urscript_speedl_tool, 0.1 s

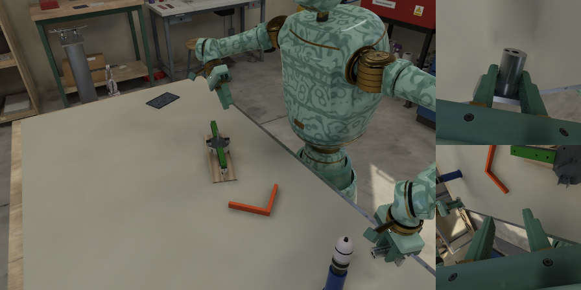R 6 551 1038, 31 71 -63, -31 70 64, 39. L 375 702 526, 2 99 17, -16 -16 97, 29. Base. Camera 779, -3 57 82, 100 5 0

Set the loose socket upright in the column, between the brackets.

speedl(in_tool([-0.001, -0.002, 0.010, -0.01, 0.01, -0.04]), a=5) # right
rq_move(166) # right
speedl(in_tool([0.107, 0.199, 0.001, -0.24, 0.12, 0.42]), a=5) # left
rq_move(254) # left
set_base([0.000, 0.000, 0.00])
